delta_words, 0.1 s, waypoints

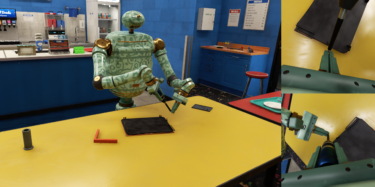R 149 464 1415, 55 80 24, -28 44 -85, 36. L 238 579 1457, -46 86 -23, -44 1 90, 2. Base. Camera 661, 1 30 95, 100 -3 0

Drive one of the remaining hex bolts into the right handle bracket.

R down 1 away 1 tipaway 0 close 36 L down 1 close 2 B500500500
